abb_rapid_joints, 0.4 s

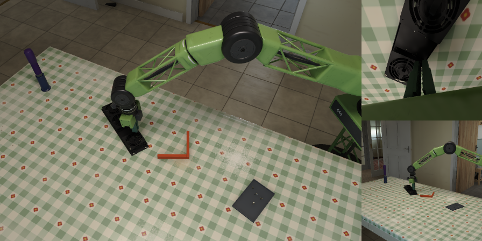R joints 13 63 62 1 59 -165, 1053 -230 25, -7 4 -100, -48 -88 0, 6. Torso joints 605. Base. Camera 1068 584 1084, -16 -60 -78, -97 25 0
MoveAbsJ [13.4,63.1,62.3,1.4,59.0,-165.5], vmax, fine, tool0;
g_MoveTo 5.9;
Set_torso [605.0];
Set_base [0.0,0.0,0.0];

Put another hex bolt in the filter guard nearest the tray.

MoveAbsJ [13.5,63.3,62.1,1.4,59.0,-165.6], vmax, fine, tool0;
g_MoveTo 0.0;
Set_base [-0.1,0.0,0.0];
